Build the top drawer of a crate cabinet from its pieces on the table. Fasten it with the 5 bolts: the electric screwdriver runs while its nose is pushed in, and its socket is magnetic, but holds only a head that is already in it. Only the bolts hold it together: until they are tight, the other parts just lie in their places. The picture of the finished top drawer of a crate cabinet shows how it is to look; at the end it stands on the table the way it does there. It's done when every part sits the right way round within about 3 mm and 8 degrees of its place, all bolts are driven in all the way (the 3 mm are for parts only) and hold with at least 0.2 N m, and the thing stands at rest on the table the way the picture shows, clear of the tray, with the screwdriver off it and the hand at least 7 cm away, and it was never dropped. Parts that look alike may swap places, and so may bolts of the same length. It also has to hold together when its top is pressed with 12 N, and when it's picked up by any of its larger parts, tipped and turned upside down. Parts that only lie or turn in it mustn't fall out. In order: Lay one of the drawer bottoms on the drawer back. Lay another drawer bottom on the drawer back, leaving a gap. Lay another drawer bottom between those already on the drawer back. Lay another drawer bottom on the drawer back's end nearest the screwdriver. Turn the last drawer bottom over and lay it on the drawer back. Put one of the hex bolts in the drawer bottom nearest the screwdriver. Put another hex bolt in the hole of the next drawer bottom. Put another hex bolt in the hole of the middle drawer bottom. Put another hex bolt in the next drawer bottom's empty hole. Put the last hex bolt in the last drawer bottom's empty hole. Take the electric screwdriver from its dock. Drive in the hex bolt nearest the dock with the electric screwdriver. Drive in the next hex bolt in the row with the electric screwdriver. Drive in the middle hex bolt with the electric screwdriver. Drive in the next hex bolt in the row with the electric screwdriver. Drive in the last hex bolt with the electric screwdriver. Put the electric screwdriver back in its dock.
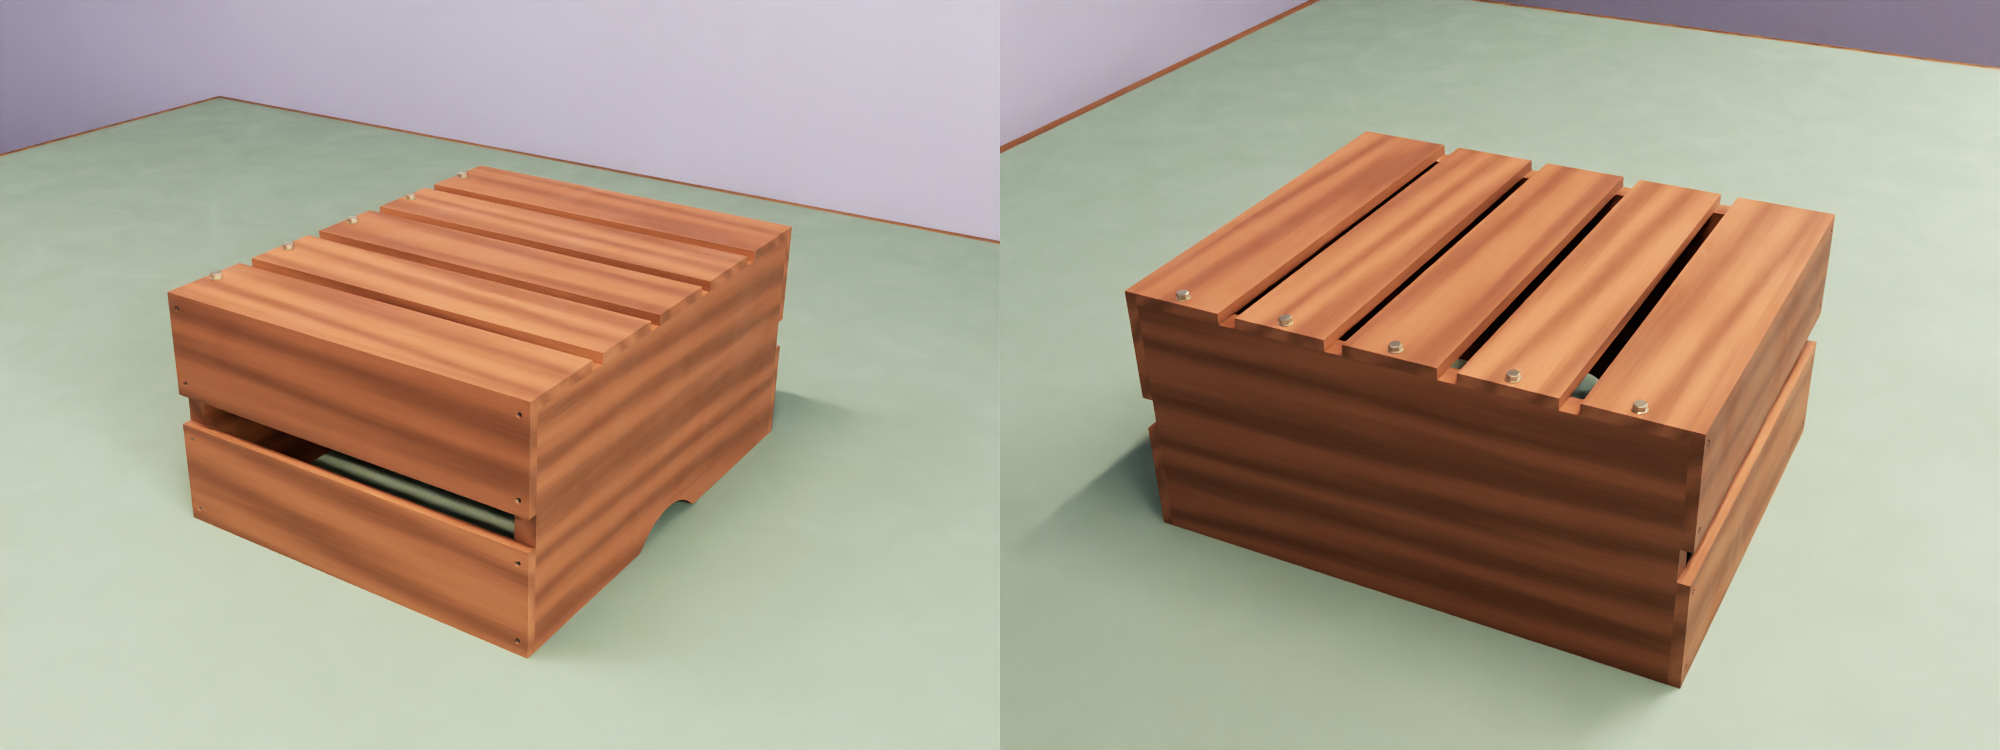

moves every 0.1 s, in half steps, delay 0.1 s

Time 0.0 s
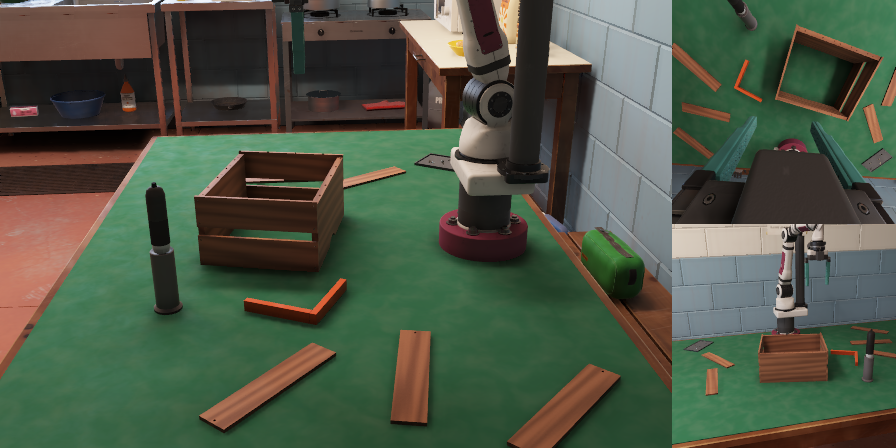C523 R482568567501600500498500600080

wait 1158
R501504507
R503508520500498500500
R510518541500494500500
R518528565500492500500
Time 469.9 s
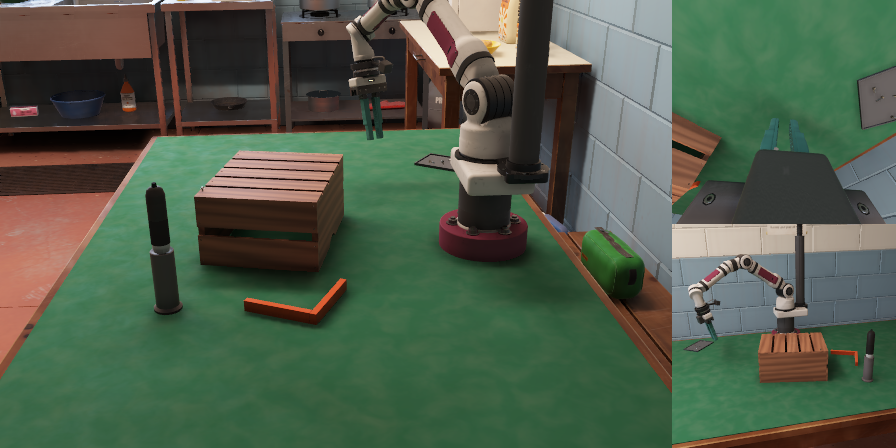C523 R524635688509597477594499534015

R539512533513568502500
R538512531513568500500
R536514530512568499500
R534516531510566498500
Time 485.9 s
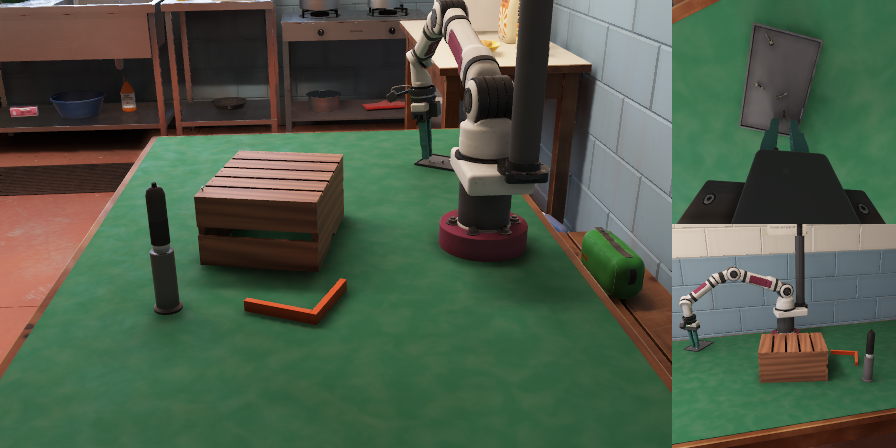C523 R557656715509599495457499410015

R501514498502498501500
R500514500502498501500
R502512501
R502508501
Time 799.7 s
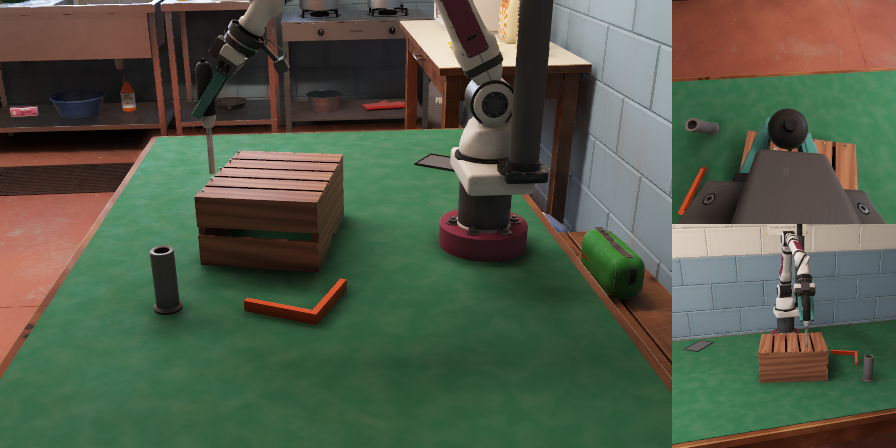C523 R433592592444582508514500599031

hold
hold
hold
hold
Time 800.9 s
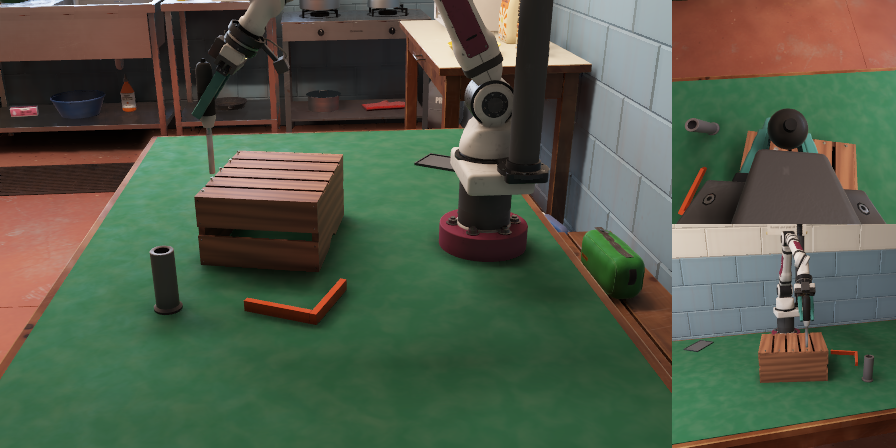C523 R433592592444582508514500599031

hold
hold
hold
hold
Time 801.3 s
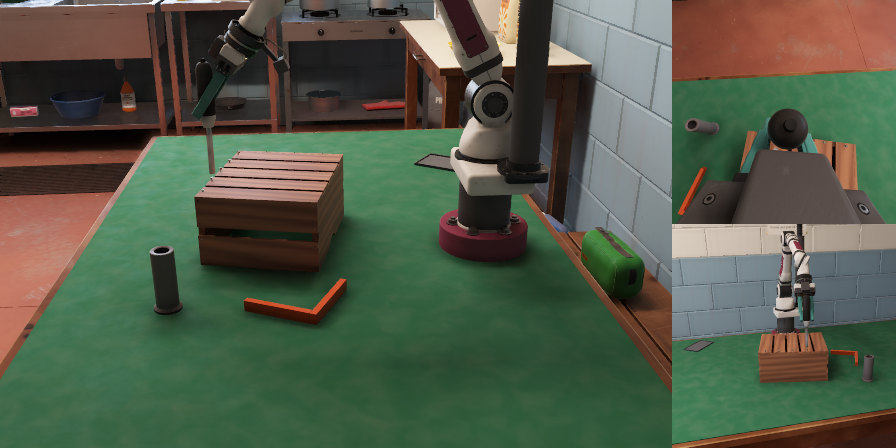C523 R433592592444582508514500599031

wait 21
R498502499
R496504498
R497506496
R499506497
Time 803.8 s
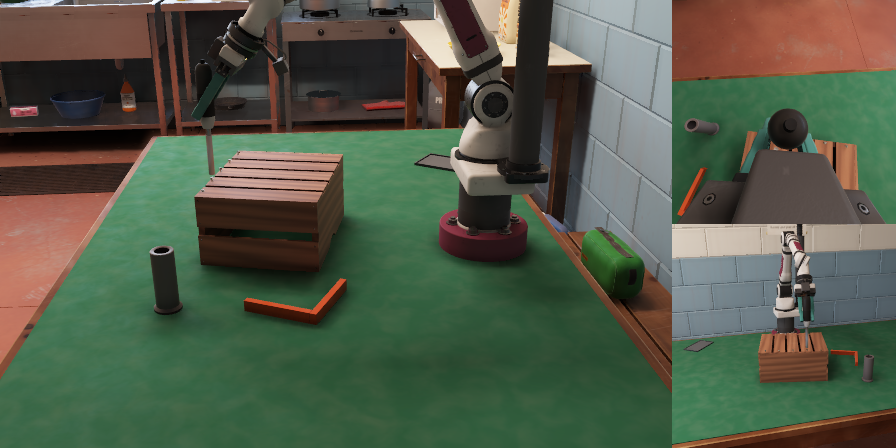C523 R433593592444582508514500599031

R501506498
R500504500
R500504500
R502504501
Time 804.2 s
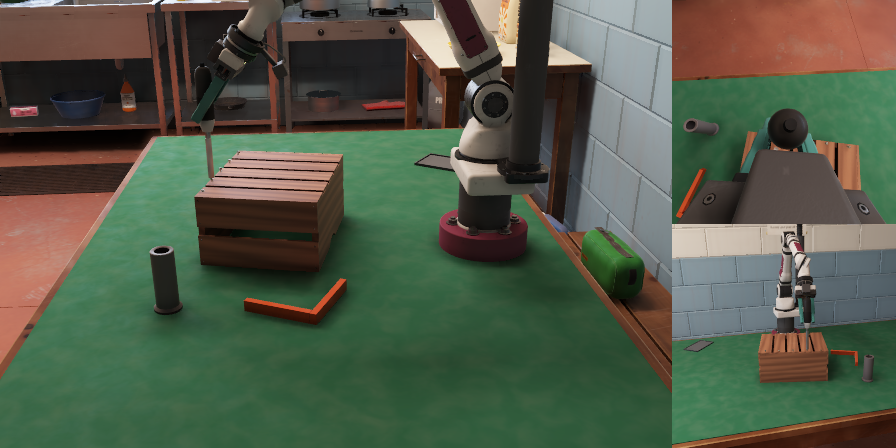C523 R433594591444582508514500599031

R503508499
R501512498
R500514500
R500514500
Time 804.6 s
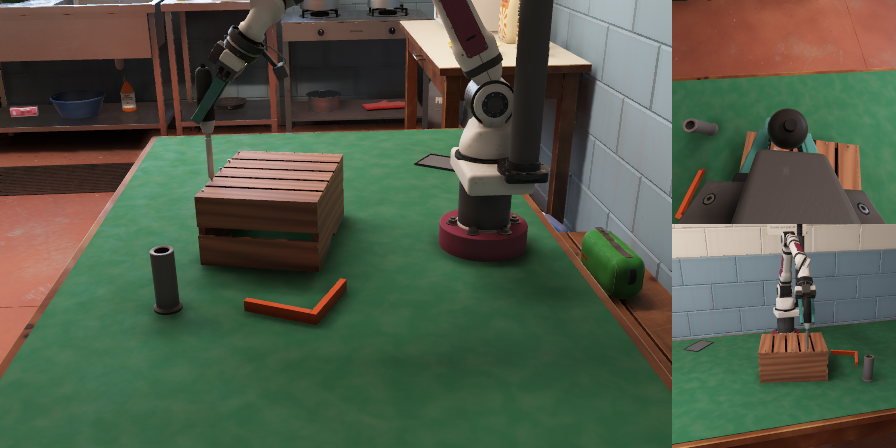C523 R433595591443582508514500599031

R503514499
R501512498
R500512500
hold
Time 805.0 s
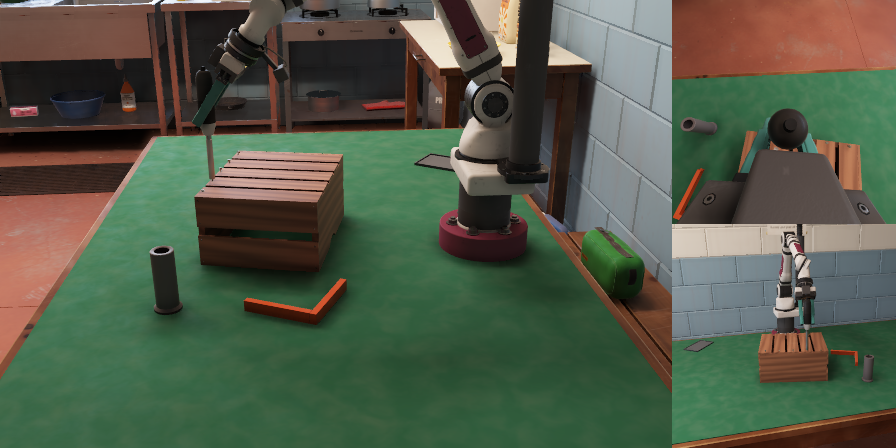C523 R433596591444582508514500599031

R500510500500500500500
hold
hold
R500512500
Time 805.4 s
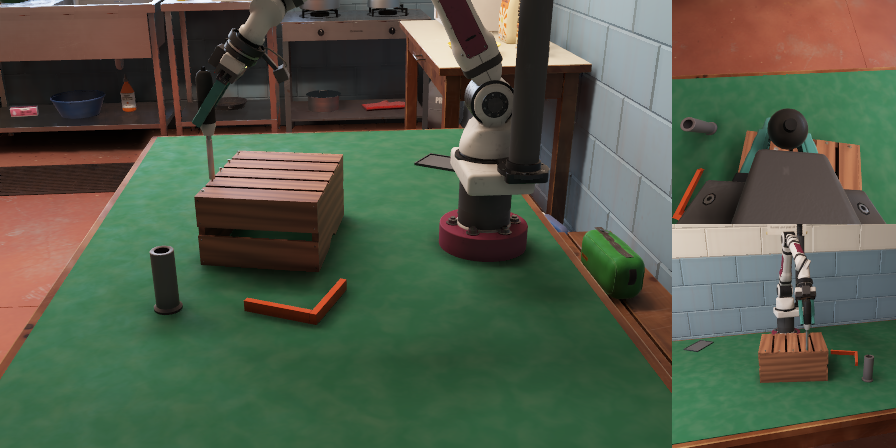C523 R433596591444582508514500599031

hold
hold
hold
hold
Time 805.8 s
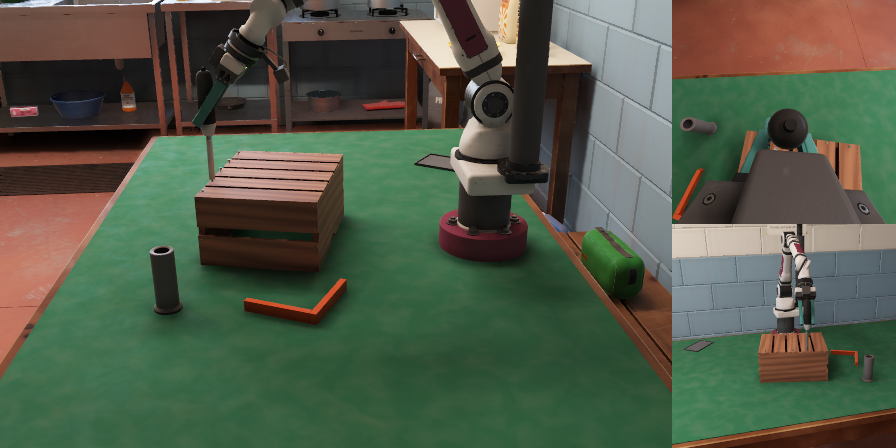C523 R433596591444582508514500599031

hold
hold
hold
R499512502
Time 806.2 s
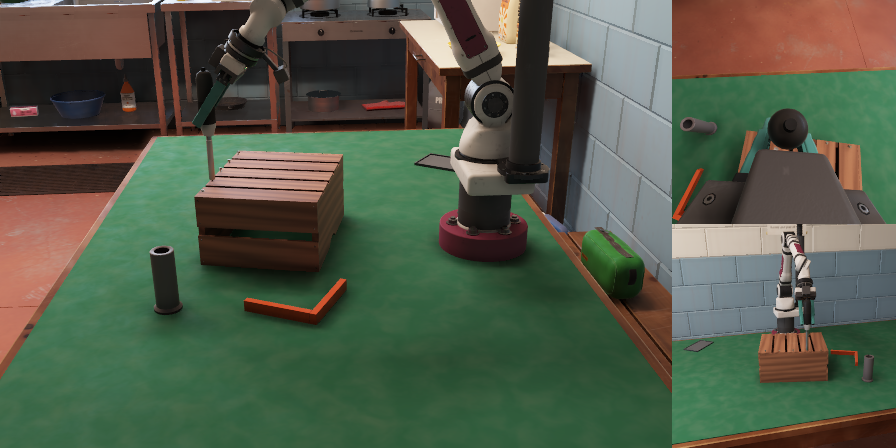C523 R433596591444582508514500599031

hold
hold
hold
hold
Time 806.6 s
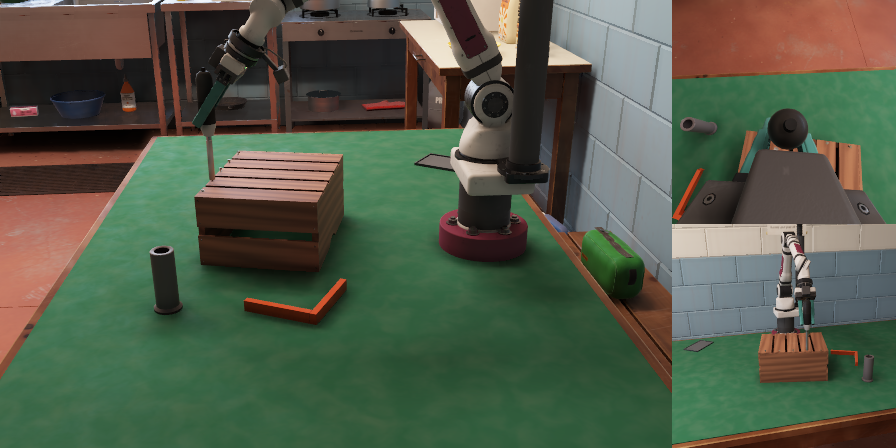C523 R433596592444582508514500599031

hold
R498512499
hold
R499512502
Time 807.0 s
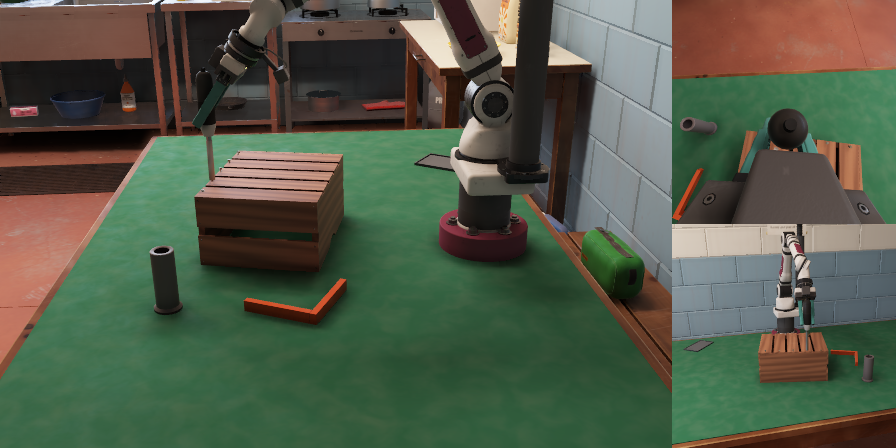C523 R433597591444582508514500599031

hold
hold
R500512500
hold
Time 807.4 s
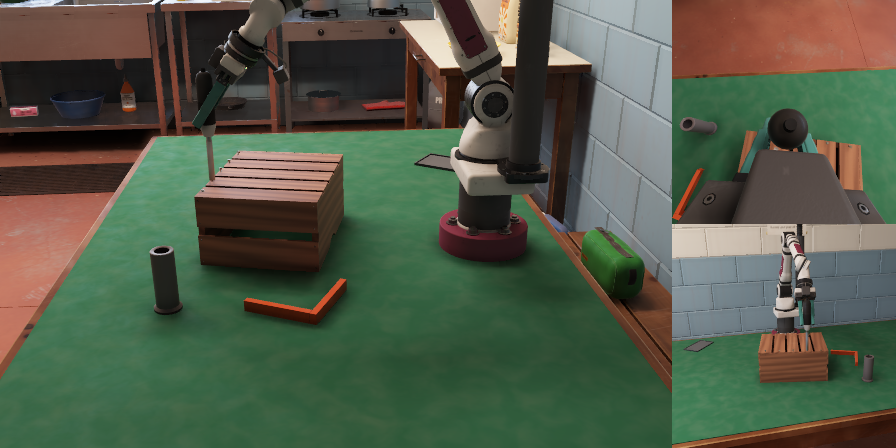C523 R433597592444582508514500599031

R499514502
R499514502
hold
R500514500500500500500
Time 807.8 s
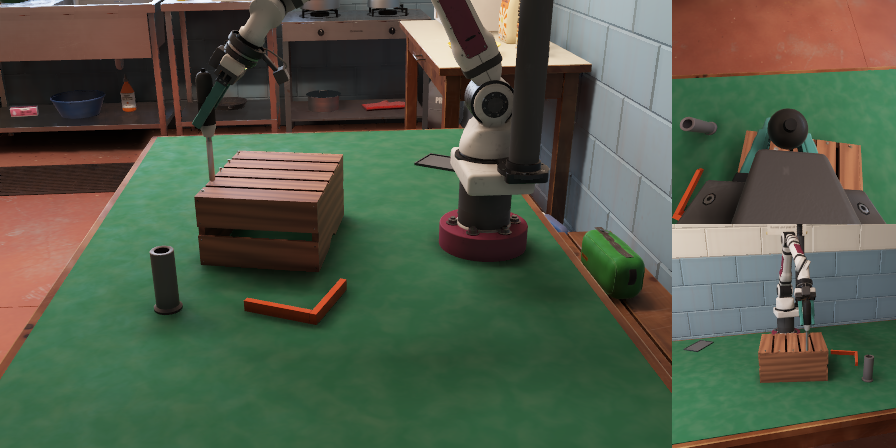C523 R433597592444582508514500599031

hold
hold
hold
hold
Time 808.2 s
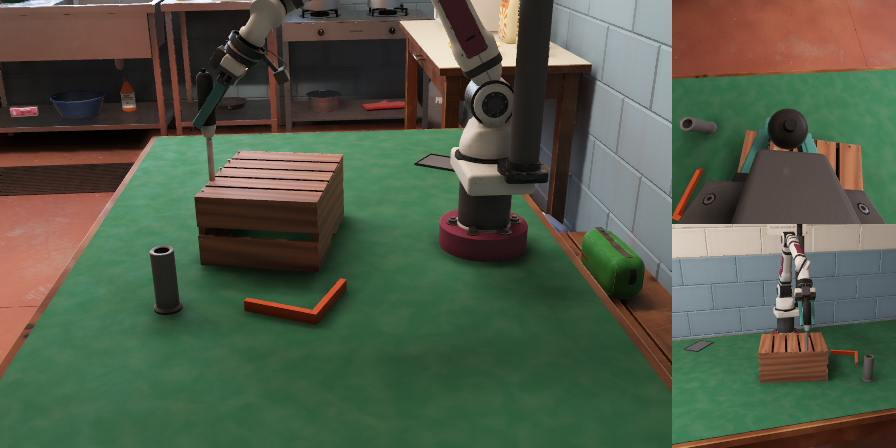C523 R433597592444582508514500599031

hold
hold
hold
hold
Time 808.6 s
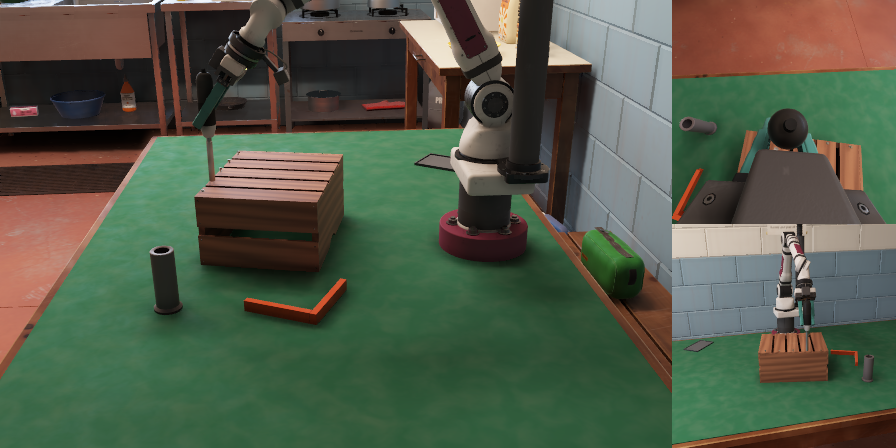C523 R433597592444582508514500599031

R499514502
hold
hold
hold
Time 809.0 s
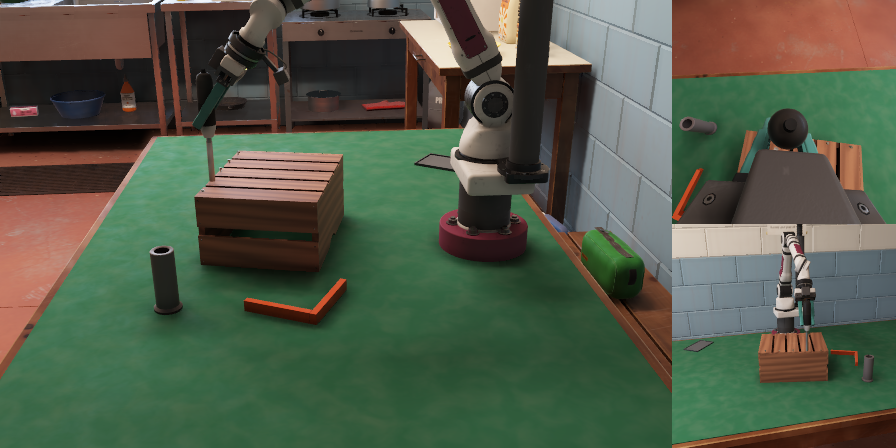C523 R433597592444582507514500599031

hold
R500512500
hold
hold
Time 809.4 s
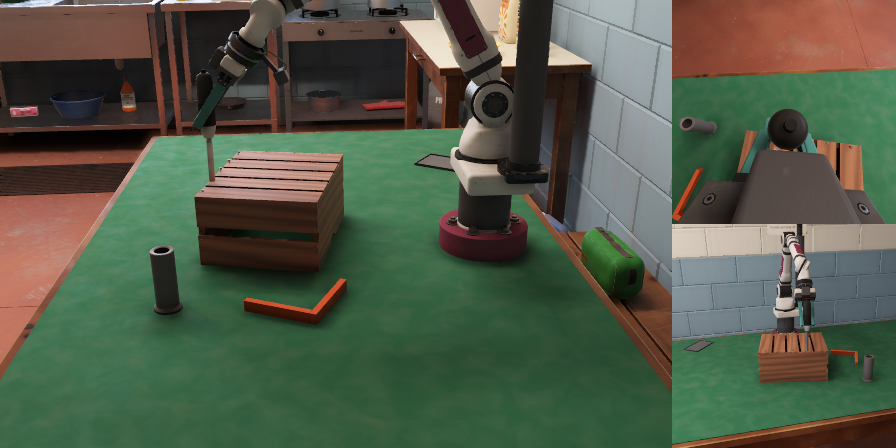C523 R433597591443582507513500599031

hold
hold
hold
hold
hold
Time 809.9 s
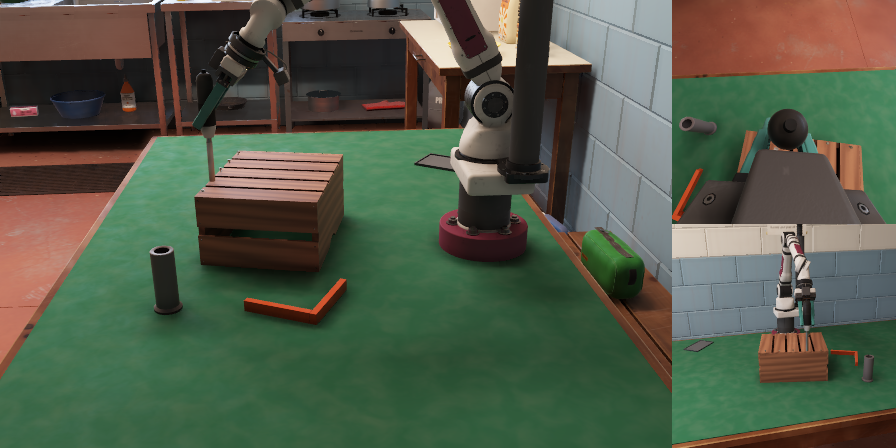C523 R433597592444582508514500599031

hold
hold
hold
hold
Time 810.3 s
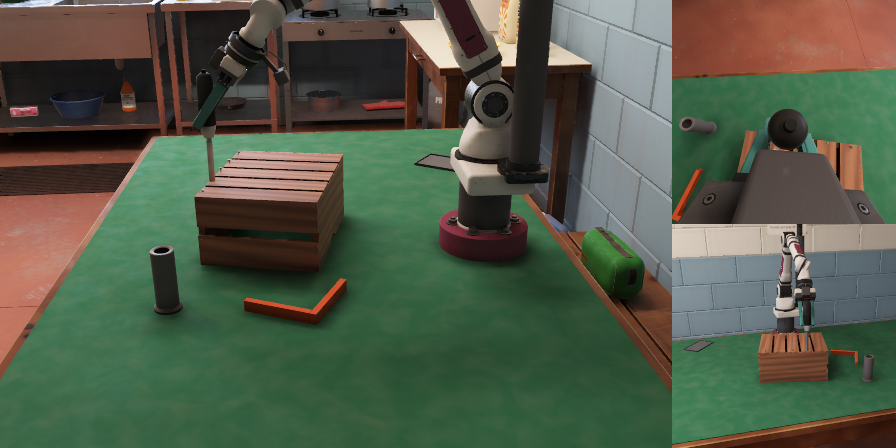C523 R433597592444582508514500599031

hold
hold
hold
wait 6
R499500502
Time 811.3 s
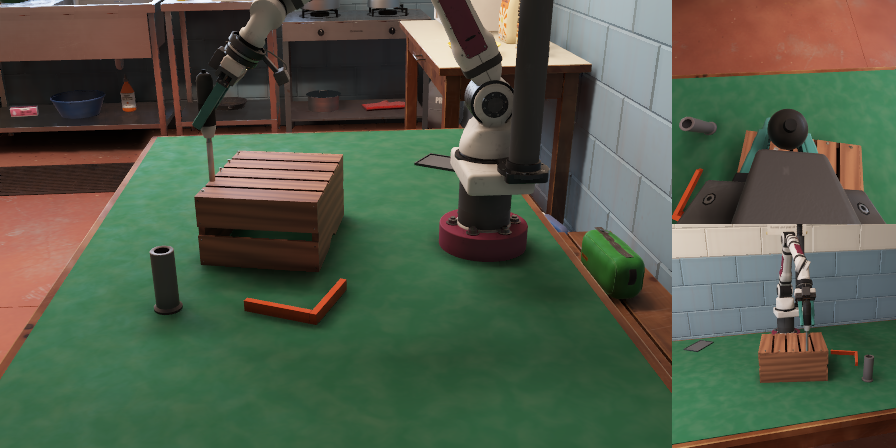C523 R433597592444582508514500599031

R498462504
R500436509
R502448523
R507482539
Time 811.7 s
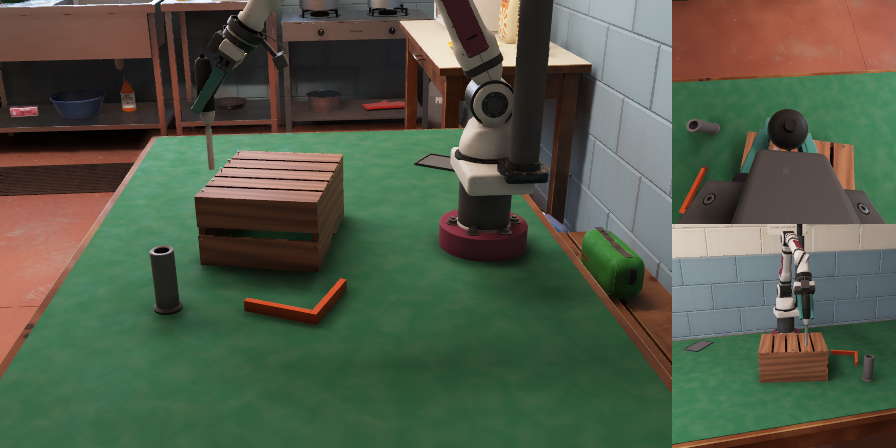C523 R433589594444583507514500599031

R509502558
R509510565
R509516549
R505518525
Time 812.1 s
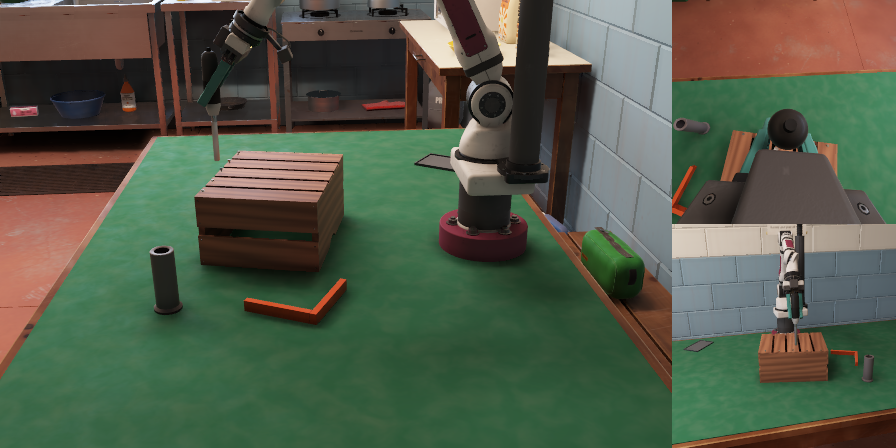C523 R435590605444582507513501599031

R503512508
hold
hold
hold
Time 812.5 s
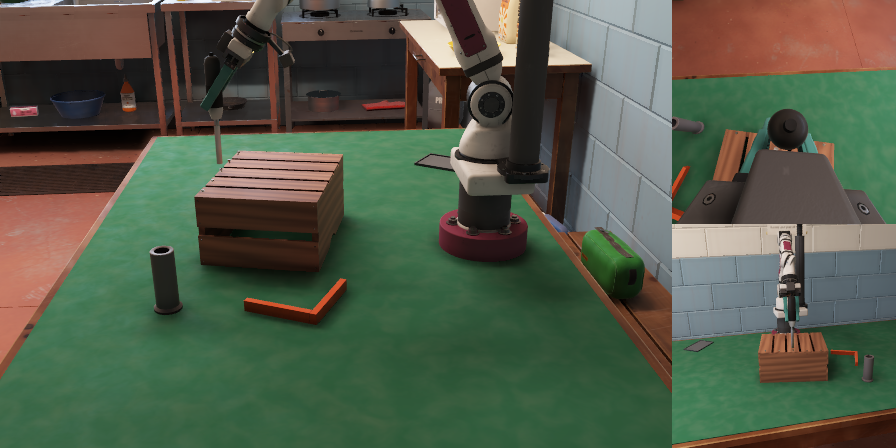C523 R435592606444582507514500599031

hold
hold
hold
hold
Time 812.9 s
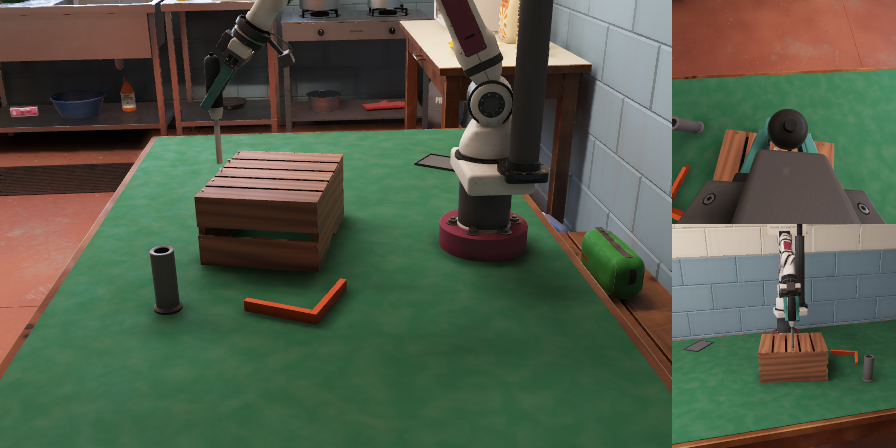C523 R435592606444582507514500599031

hold
hold
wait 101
R504504497
R504510496
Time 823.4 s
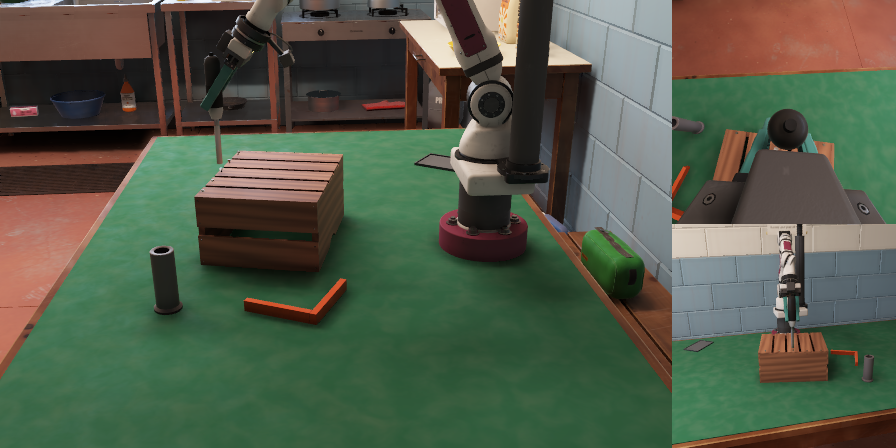C523 R435593606444582507514500599031

R502510496
R500506500
R500504500
R502504501
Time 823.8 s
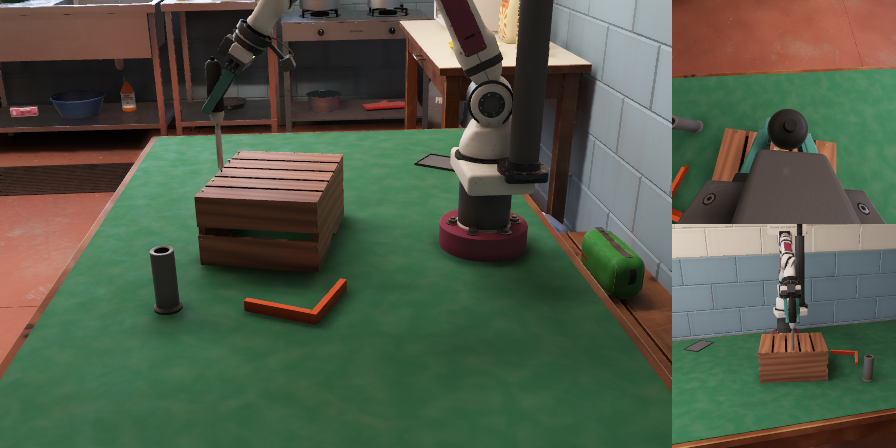C523 R436594606444582507514500599031

R502504501
R500504500
R501506498
R499508497
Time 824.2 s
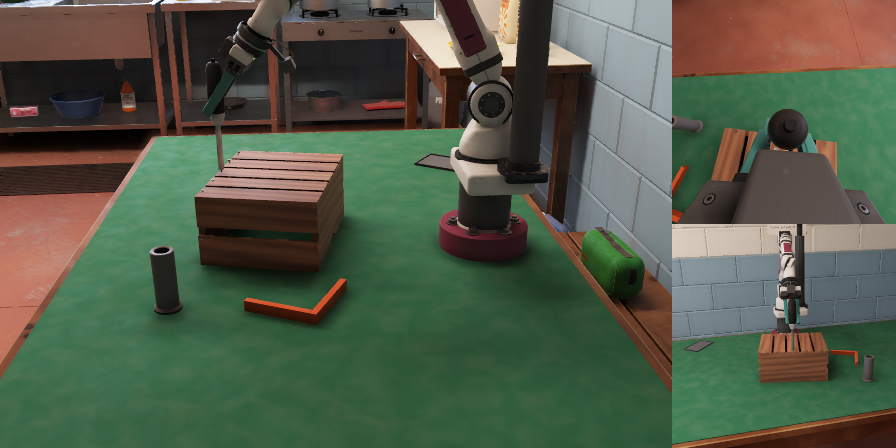C523 R436595605444582507514500599031

R500512500
R500514500
R501512498
R499512497
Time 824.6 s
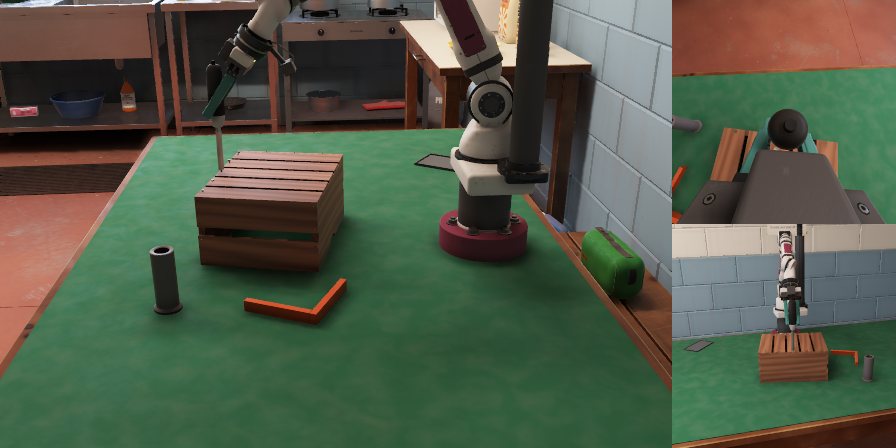C523 R436596605444582508514500599031

hold
hold
R500510500
hold
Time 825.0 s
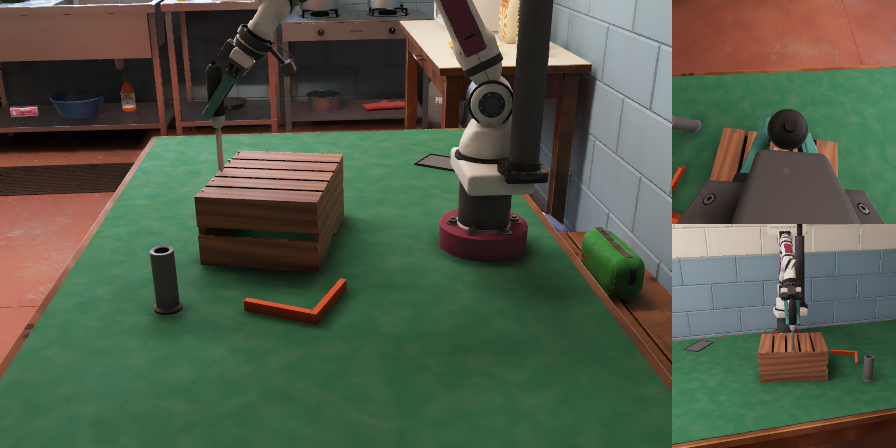C523 R436596605444582508514500599031

hold
R500510500
hold
hold
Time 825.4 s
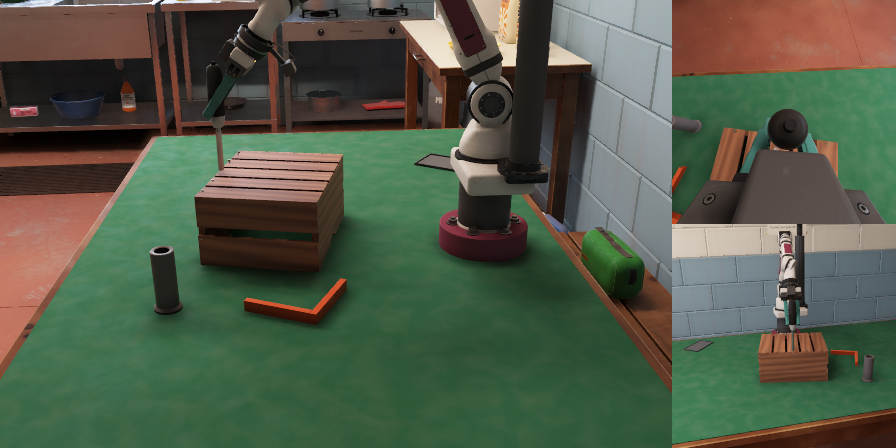C523 R436596605444582508514500599031

R500510500
hold
hold
R498510499
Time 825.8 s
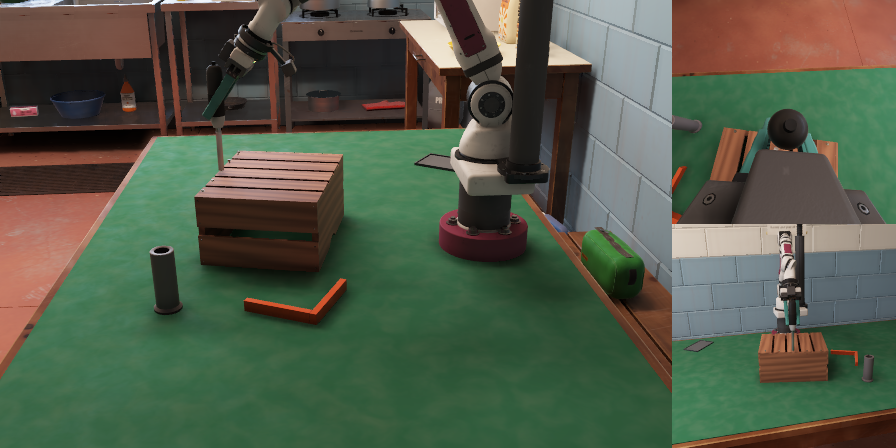C523 R436596605443582507514500599031

hold
R499510497
R501510498
hold
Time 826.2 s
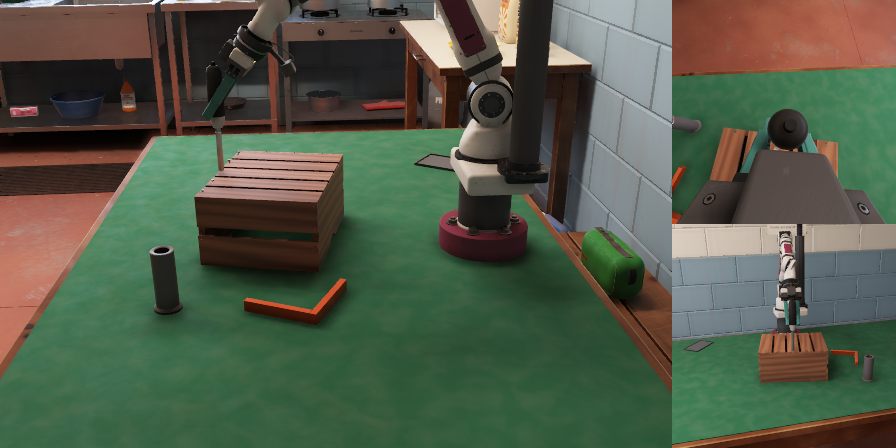C523 R436596605444582508514500599031

R500510500
hold
R500512500
hold
